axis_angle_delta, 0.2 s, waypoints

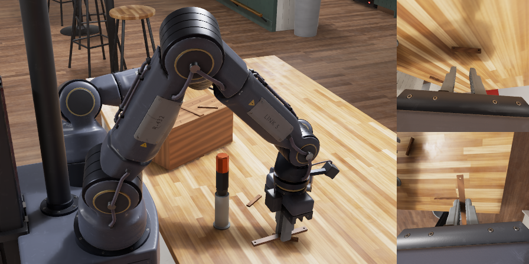R 392 -282 973, 1 12 -99, 4 -99 -12, 10. L 531 -50 831, -35 -44 -82, 78 -63 0, 26. Base. Camera -103 -1123 1673, 31 84 -44, 94 -35 -1

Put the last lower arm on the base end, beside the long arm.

right position: -0.2 -1.2 -0.3; rotation: -0.91 0.06 -0.41 7.2; gripper: 0.0
left position: 0.3 -0.4 -1.7; rotation: 0.61 -0.65 -0.46 1.9
